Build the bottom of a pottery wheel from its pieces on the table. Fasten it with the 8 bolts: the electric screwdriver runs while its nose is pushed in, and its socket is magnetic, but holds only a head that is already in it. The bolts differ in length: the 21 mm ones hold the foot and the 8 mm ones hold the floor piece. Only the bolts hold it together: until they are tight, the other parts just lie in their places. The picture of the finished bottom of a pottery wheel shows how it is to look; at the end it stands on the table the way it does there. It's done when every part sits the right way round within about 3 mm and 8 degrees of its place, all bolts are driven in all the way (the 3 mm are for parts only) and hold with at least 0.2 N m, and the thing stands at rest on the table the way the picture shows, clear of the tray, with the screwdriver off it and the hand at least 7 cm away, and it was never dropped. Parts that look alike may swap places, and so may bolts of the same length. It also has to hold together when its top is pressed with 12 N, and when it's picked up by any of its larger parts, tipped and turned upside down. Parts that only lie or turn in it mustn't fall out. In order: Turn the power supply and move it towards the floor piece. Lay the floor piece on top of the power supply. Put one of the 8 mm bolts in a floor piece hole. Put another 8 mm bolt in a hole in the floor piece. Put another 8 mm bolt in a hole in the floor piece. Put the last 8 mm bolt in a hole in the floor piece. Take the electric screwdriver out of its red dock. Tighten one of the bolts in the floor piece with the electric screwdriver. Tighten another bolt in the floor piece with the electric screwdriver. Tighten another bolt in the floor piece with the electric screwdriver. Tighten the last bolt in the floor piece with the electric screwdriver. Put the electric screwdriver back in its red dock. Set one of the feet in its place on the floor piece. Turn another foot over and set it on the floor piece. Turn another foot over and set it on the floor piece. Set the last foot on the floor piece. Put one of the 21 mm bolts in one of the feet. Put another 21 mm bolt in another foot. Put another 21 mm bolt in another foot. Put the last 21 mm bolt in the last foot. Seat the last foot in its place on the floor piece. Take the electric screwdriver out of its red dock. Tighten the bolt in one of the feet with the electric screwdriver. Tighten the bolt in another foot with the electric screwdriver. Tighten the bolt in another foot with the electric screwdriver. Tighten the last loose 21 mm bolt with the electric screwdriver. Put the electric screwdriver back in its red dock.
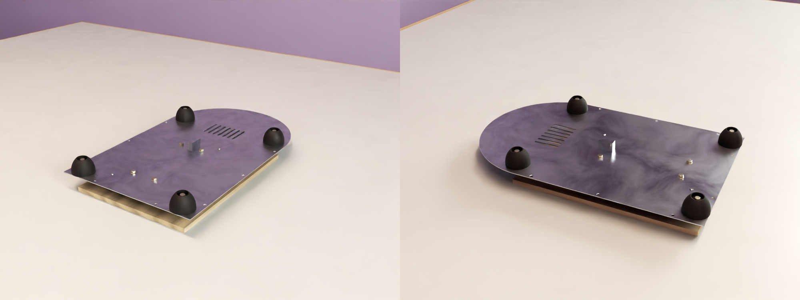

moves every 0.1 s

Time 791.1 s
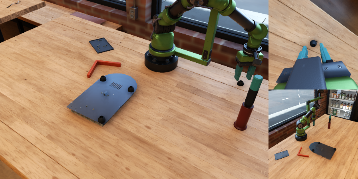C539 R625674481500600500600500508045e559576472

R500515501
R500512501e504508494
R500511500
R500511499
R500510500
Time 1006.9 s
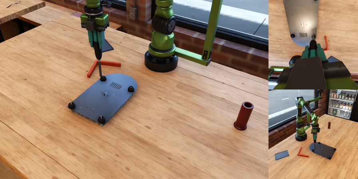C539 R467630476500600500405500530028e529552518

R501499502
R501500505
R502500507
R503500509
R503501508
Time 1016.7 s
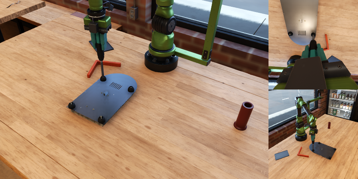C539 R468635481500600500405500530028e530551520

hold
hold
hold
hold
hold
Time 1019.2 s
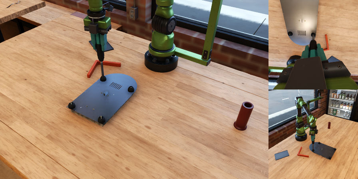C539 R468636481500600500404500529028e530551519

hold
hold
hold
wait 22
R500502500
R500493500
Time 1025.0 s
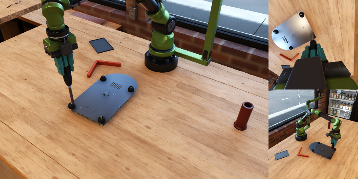C539 R444631432500600500426500433028e501572486

R496499505
R494500507
R494500507
R495501505
R496501503
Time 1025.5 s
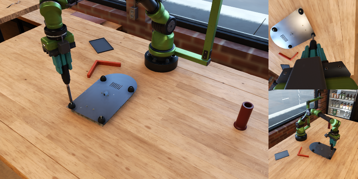C539 R442631435500600500426500433028e500572487

R498502502
hold
R500501500
hold
hold
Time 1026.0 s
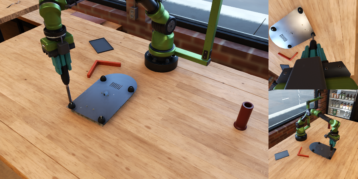C539 R441632435500600500426500433028e499572487

R501500500
R501501500
hold
R500500500
R500500500
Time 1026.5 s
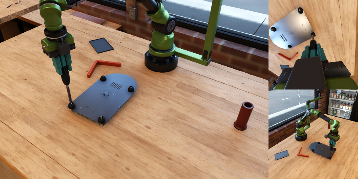C539 R441633435500600500426500433028e500572487

R500501500
hold
hold
hold
hold
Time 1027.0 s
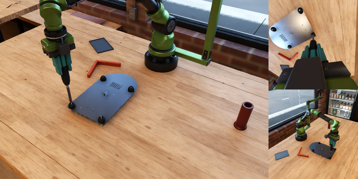C539 R441633435500600500426500433028e500572487

hold
hold
hold
hold
hold
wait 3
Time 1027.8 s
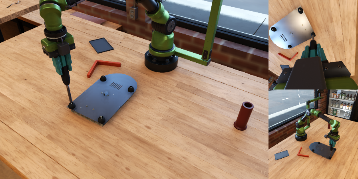C539 R441633435500600500426500433028e500572487

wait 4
R501501499
hold
R502501500
R501501501
R500500502
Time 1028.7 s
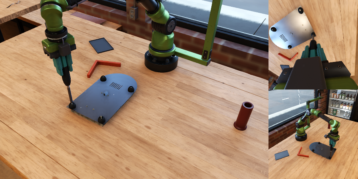C539 R442633435500600500426500433028e500571487

R499499502
R498499502
R497499501
R497499500
R498499499
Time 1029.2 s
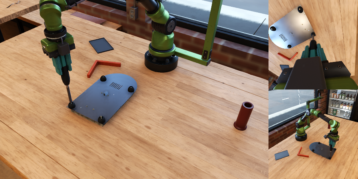C539 R441633436500600500426500433028e499572488

R499499497
R500499497
R501499497
R501499497
R502499498
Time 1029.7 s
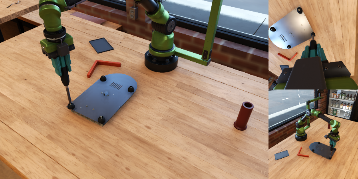C539 R441633435500600500426500433028e499573487

R503499500
R503499501
R502500502
R501500503
R500499503
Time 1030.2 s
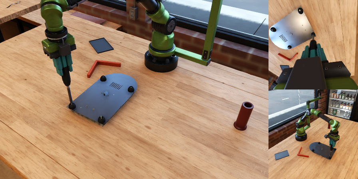C539 R442633435500600500426500433028e500571487

R498499501
R497499500
hold
hold
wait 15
R501500500
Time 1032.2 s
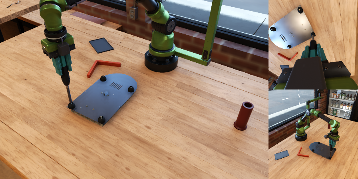C539 R441633436500600500426500433028e499572487

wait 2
R500501500
R500502500
R499503500
R499505500
R500506500
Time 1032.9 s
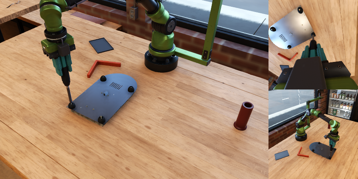C539 R441634436500600500426500433028e499572487

hold
R500504500
hold
hold
hold
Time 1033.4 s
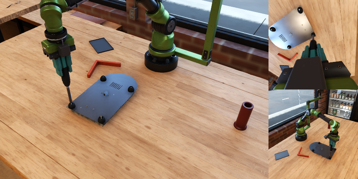C539 R441634436500600500426500433028e500572487

hold
hold
R500505500
hold
hold
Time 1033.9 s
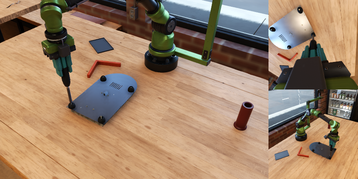C539 R441634436500600500426500433028e500572487

hold
hold
hold
hold
hold
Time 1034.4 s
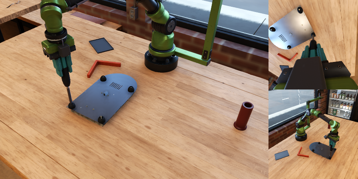C539 R441634436500600500426500433028e500572487

R500505500
hold
hold
hold
hold
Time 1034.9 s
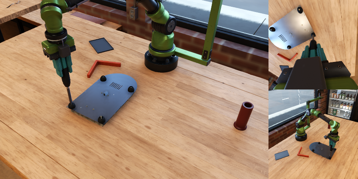C539 R441635436500600500426500433028e500572487

hold
R500505500
hold
hold
hold
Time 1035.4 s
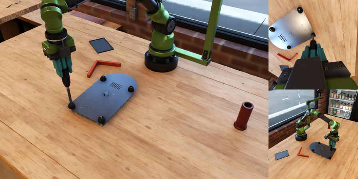C539 R441635436500600500426500433028e500572487

hold
hold
hold
R500505500
hold
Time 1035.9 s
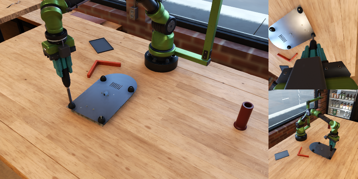C539 R441635436500600500426500433028e500572487

hold
hold
hold
hold
hold
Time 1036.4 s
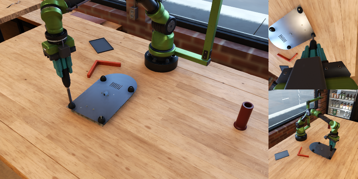C539 R441635436500600500426500433028e499572487

hold
R500505500
hold
hold
hold
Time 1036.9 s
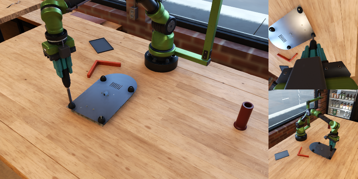C539 R441635436500600500426500433028e499572487

hold
hold
hold
hold
hold
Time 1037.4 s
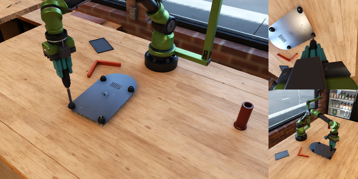C539 R441635436500600500426500433028e499572487

hold
R500504500
hold
hold
hold
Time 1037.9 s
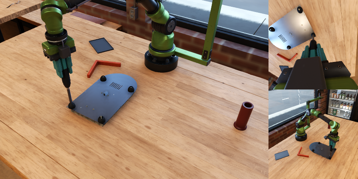C539 R441636436500600500426500433028e499572487

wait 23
R500500500
R500492501
R503483498500501500500
R511473493500503500500
R521474485500506500500
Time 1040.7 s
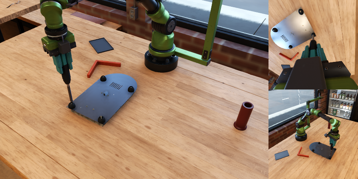C539 R443629434500600500425500434028e501571487

R531482479500509500500
R537490475500511500500
R540494473500512500500
R540497473500512500500
R539500473500512500500
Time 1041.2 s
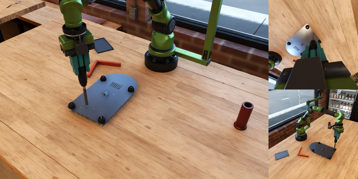C539 R462624421500600500413500450028e510569483

R534503476500510500500
R527507481500508500500
R518511487500506500500
R509513493
R504512498
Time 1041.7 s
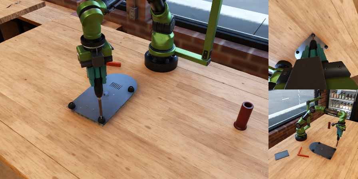C539 R475629412499600501407500462028e515570479

R501507500
hold
hold
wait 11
R499499501
R498499503
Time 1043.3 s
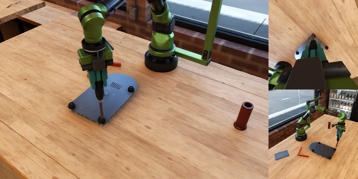C539 R475630413499600500407500462028e515569480

R497500505
R497501507
R497501508
R497501506
R498501504
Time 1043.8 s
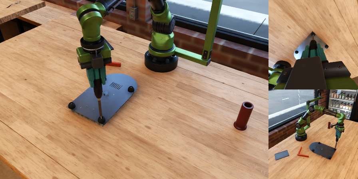C539 R473631416499600500407500462028e515568482

R499501502
R500501500
hold
R500501500
hold
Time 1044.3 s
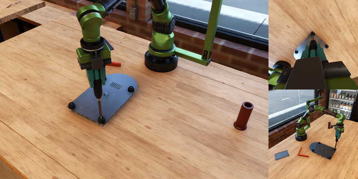C539 R473632416499600500407500462028e515568482

R500500500
R500500500
R500501500
hold
hold
R501500500
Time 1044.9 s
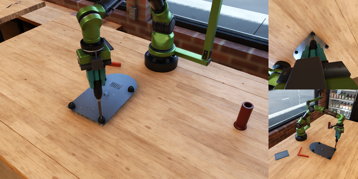C539 R473633416499600500407500462028e514568482

R500501500
hold
hold
hold
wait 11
R501500501
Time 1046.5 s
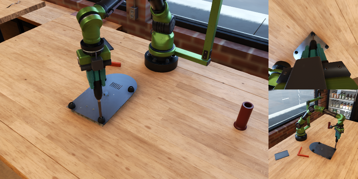C539 R473633416500600500407500462028e514568482

R502500501
hold
hold
R500501501
R500503500
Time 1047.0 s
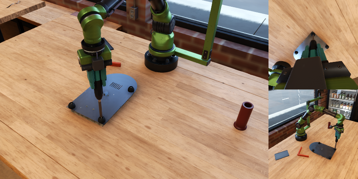C539 R474633416499600500407499462028e515567482

R500504500
R500506500
hold
R500505500
hold
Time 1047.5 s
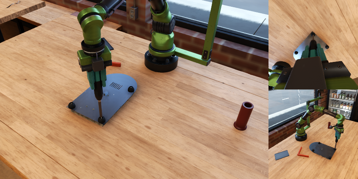C539 R473634416499600500407499462028e515568482

hold
R500505500
hold
hold
hold
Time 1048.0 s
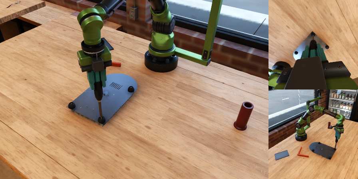C539 R473634416499600500407500462028e515568482

hold
hold
R500505500
hold
hold
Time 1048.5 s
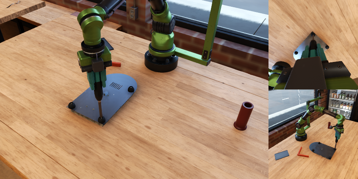C539 R473634416499600500407500462028e515568482

hold
hold
R500505501
hold
hold
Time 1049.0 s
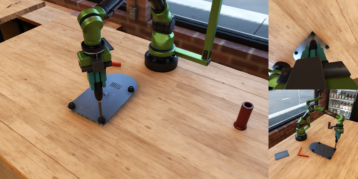C539 R473635416499600500407499462028e515568482

R500505500
hold
hold
hold
hold
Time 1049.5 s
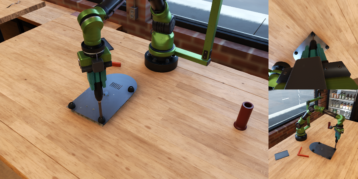C539 R473635416499600500407500462028e515568482

hold
hold
hold
hold
R500505501
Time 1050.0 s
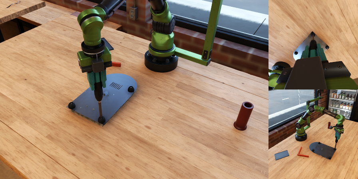C539 R473635416499600500407500462028e515568482

hold
hold
hold
R500505500
hold
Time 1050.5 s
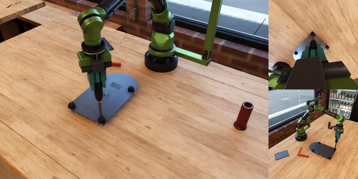C539 R473635416499600500407499462028e515568482

hold
hold
hold
hold
hold
